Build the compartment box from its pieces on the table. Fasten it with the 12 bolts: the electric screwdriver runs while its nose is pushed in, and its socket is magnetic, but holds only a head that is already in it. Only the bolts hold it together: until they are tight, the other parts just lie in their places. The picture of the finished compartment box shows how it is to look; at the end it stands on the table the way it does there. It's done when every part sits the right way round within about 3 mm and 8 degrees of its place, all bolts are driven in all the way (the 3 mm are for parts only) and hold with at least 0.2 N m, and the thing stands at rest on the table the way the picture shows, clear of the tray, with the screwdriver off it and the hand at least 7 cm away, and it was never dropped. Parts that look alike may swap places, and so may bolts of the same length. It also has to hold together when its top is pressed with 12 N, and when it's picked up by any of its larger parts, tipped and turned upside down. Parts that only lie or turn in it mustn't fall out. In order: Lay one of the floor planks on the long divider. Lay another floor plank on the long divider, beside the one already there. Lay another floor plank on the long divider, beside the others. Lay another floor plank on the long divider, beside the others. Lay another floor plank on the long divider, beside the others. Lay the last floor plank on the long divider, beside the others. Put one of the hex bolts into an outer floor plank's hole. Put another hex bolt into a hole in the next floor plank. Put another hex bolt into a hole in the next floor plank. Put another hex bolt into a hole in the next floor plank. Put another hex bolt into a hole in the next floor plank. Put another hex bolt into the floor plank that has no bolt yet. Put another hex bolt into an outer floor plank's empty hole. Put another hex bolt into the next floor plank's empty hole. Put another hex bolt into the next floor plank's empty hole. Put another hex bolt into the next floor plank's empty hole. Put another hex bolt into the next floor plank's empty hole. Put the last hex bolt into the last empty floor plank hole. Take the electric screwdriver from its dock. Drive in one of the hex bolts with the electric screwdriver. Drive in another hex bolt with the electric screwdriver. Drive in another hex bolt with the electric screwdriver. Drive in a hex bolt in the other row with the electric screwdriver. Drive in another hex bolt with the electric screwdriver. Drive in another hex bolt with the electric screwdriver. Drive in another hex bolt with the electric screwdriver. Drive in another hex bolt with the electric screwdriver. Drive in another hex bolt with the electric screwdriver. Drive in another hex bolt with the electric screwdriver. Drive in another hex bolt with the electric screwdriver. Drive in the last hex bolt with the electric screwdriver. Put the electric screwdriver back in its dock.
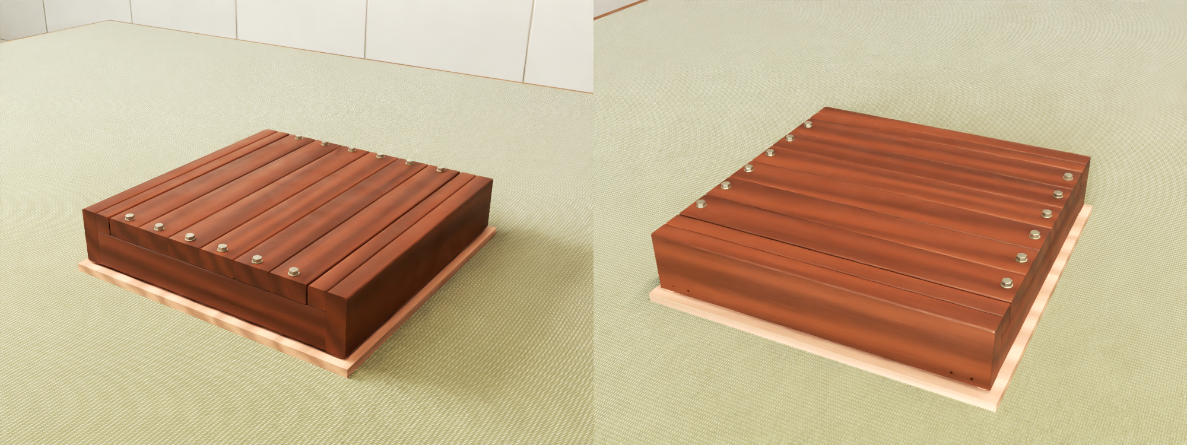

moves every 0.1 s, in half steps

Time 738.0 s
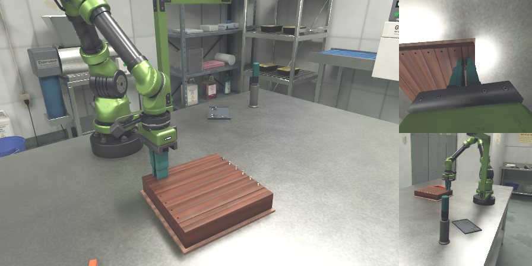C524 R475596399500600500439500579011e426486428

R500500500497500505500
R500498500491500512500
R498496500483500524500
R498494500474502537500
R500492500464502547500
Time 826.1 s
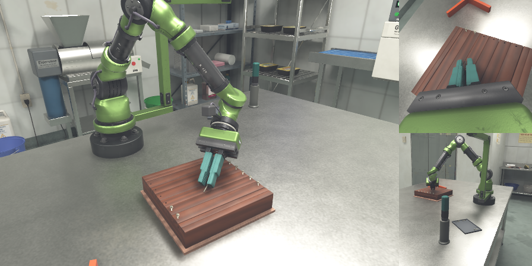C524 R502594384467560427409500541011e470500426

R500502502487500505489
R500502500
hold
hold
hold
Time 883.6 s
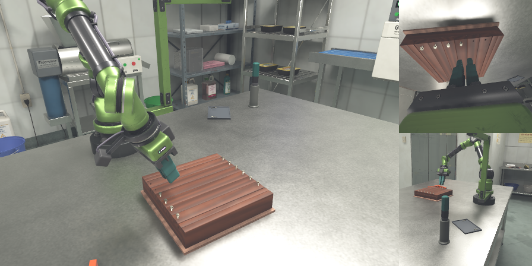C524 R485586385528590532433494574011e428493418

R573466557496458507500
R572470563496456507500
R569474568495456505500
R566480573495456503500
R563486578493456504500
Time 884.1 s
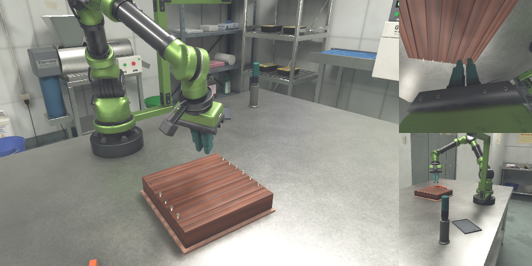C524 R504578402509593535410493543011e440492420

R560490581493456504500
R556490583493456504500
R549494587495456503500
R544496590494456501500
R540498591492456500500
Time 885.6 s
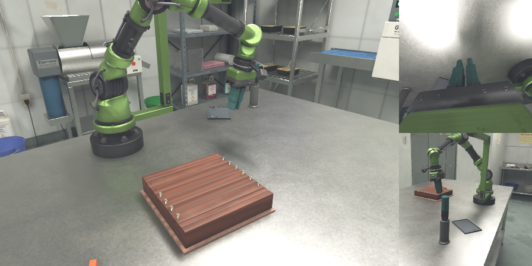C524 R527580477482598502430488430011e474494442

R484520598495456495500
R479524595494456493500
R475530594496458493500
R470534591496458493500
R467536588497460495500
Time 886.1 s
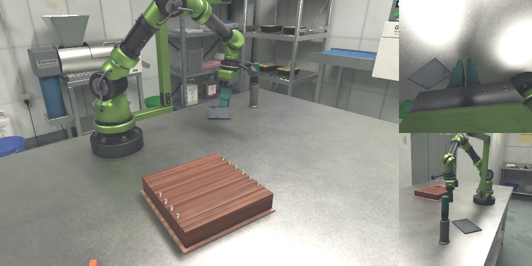C524 R521588502489599491462487408011e481497454

R462542583499460494500
R459544579499460494500e525522546
R460542573499464494500
R464536566499470494500
R474526549499476494500
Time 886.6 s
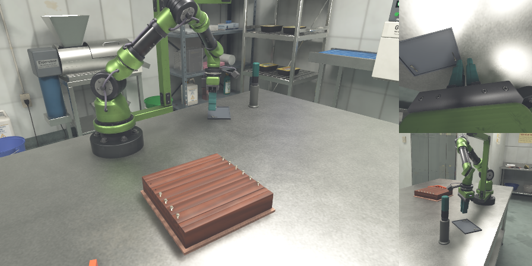C524 R511598522498599486494486401011e487502468

R483518533500484498500
R493508516
R497502505502498500500
R500500500
R500500500500500500500
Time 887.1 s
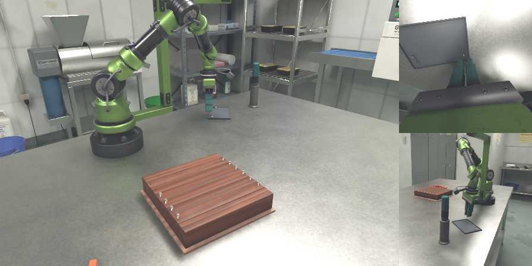C524 R508601527500599486501486401011e488504471

hold
hold
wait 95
R504504499
R510506498
R516512500
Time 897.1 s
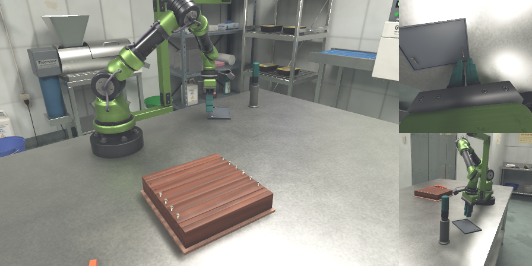C524 R509602526500599486501486401011e489504471

R523516501500498500500
R523518501
R520518499
R514516499
R506514501
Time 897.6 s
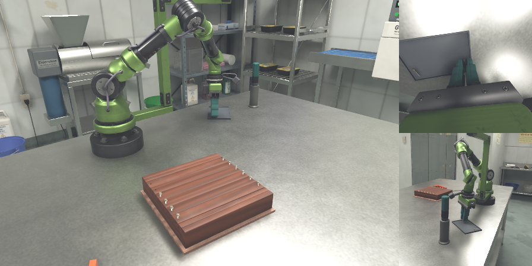C524 R514606526500599486502486401011e492508472

R502510501
hold
R502502500
R500502500500500500489
hold
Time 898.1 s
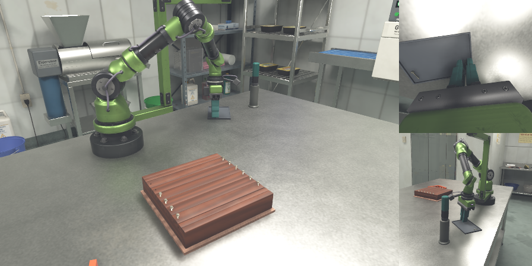C524 R515608527500599486502486401011e493509473

R500500500
hold
hold
hold
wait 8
R500494500
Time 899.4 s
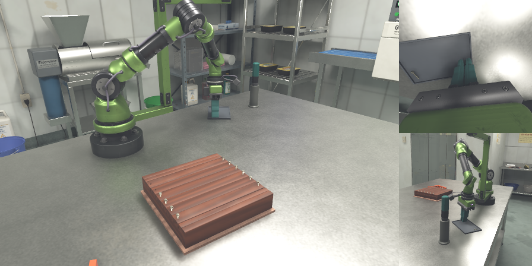C524 R515607527500599486502486401006e493509473

R500488498
R499480488500506500500
R500474475500516500500
R501474452502530500500
R502476430502542500500
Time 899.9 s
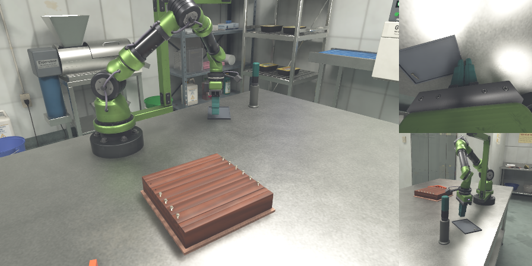C524 R515602519498599487486487402006e489504468

R502480411502552500500e470468433
R500482403502560500500
R497484400502564500500
R497486398502564500500
R492488397502562500500
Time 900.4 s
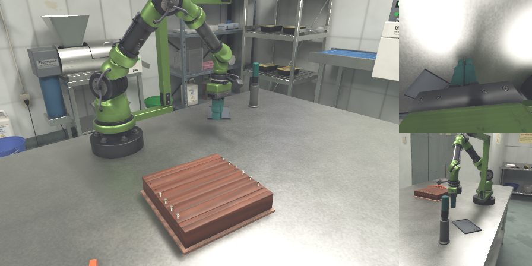C524 R515597493493599492436490424006e479495451

R489488398501562498500
R484488397500564498500
R480488398500564498500
R476488399501562498500
R472490400501562498500
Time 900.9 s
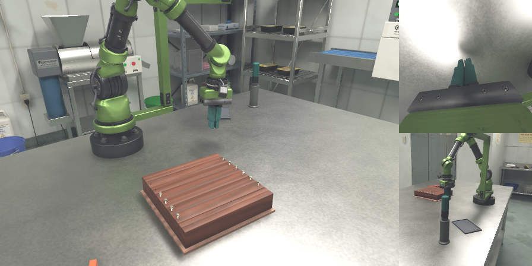C524 R509594466493600498404493472006e461487442

R469492401500564498500
R465492401500566498500
R463492402500566498500
R461492404500564498500
R457492405498566499500
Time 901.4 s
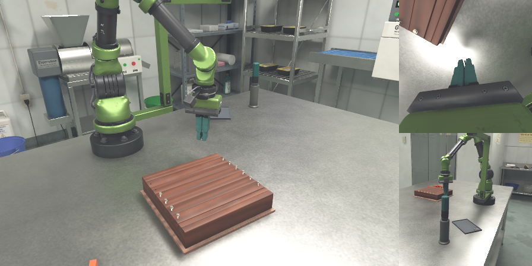C524 R500592440495600502405495531006e447482443

R453492406498566499500
R450492407498568499500
R446494408498570499500
R444498410498570499500
R443500413496570499500
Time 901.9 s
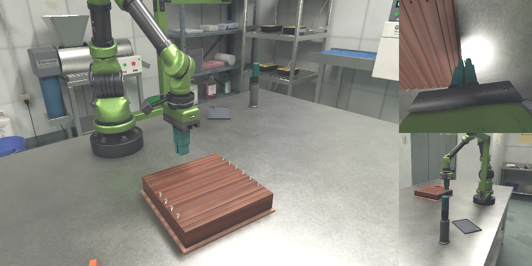C524 R486591415499600502443497582006e439480445

R443500421496566499500
R446500428496562499500
R456498444498548500500
R469500464498532500500
R483500481498518500500
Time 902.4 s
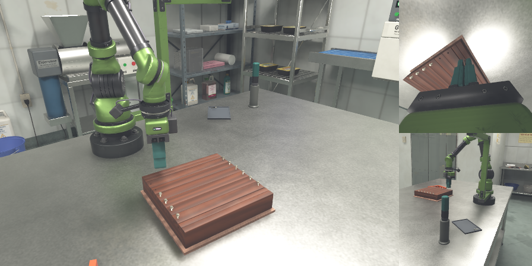C524 R474591401500600500484500599006e436480443

hold
hold
hold
R500500500
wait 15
R500504500
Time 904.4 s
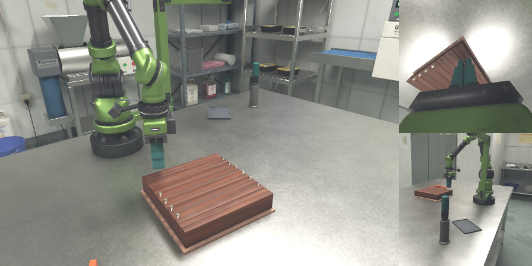C524 R474591400500600500485500599006e436480443

R500508500
R500514500
R500518500
R500518500
R500516500
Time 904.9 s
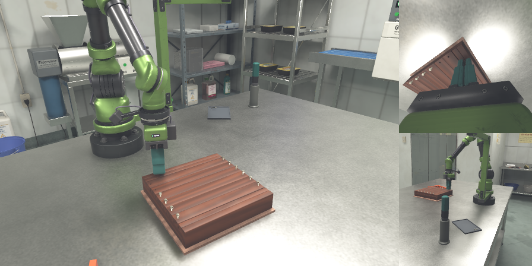C524 R474595400500600500485500599006e437481440

R500512500
R500508500500500500514
R500502500500500500505
R500500500
hold
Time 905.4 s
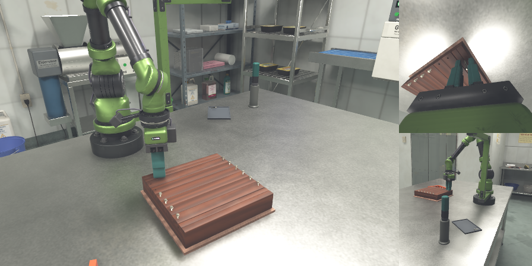C524 R474596400500600500485500599011e437482439

hold
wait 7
R500500500500500502500
R500498500498500511500
R500496500497502523500
R500494500495502540500
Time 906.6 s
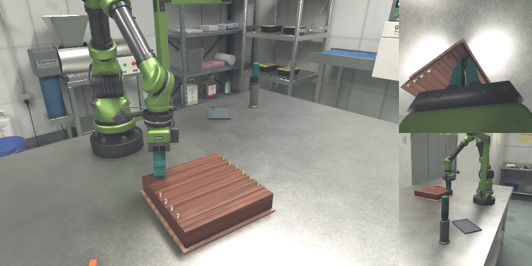C524 R474595400491600499486500599011e439482438

R500494500494502555500e555526463
R502494500493502565500
R502494501490502570500
R502496501490502572500
R502496501491502568500
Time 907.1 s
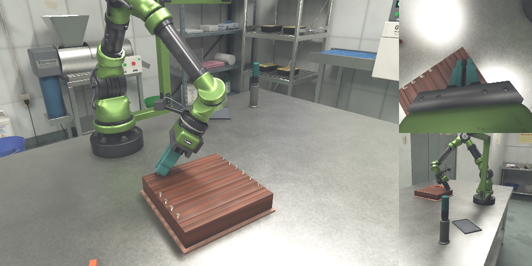C524 R475594400438578493488499599011e460494427

R504498501492502555500
R504498501495502540500
R500500500497502523500
R498502500498500511489
R500502500
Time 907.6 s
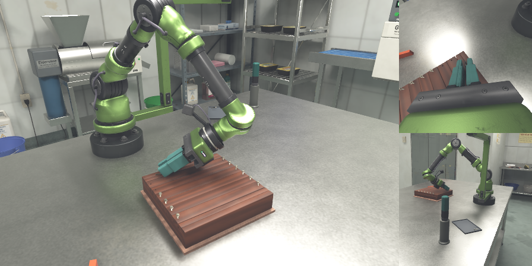C524 R475594400416554491490500599011e475505426

hold
hold
hold
hold
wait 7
R498498500
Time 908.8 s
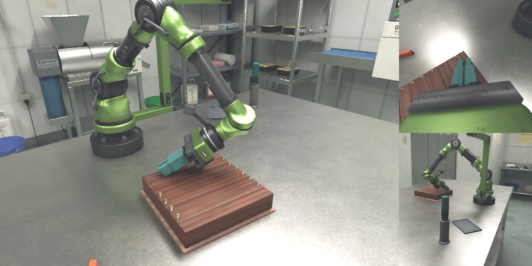C524 R476594400416554491489500599006e476505426

R498494500
R497484497503500493500
R496478493503498485500
R497476486504492472500
R495476481507488459500
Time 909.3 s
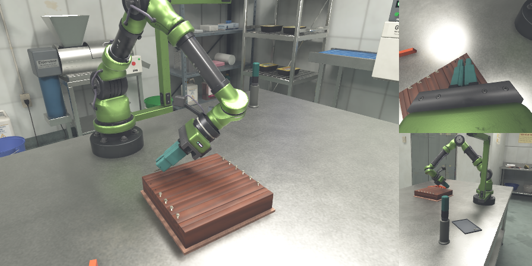C524 R475589398426566489485499599006e469498428

R494480473512484446500
R493488469518482434500
R495492468521480429500
R497494470522480429500
R499494471522480429500
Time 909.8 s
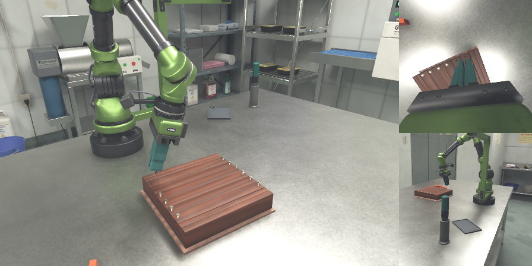C524 R473586391478598496467496594006e443484436

R498496472525480431500
R496498472528480434500
R496502474529482438500
R497506478525484447500
R496508484519488459500
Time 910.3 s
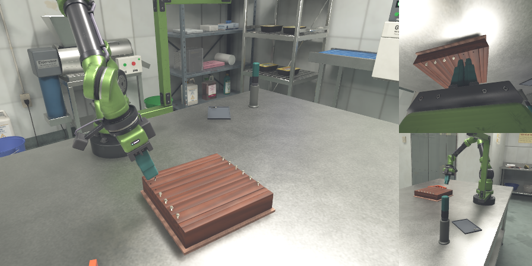C524 R472586384531593520451497587006e427486429

R498510492513492474500
R499510496506496488500
R500508498
R500504500
hold
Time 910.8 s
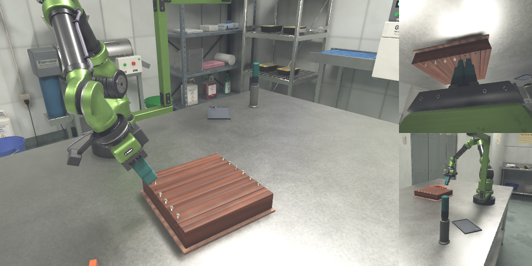C524 R472588383538589525449498586006e422489424

hold
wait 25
R500504500
R500508500502500500500
R500514500
R498516500502500501500
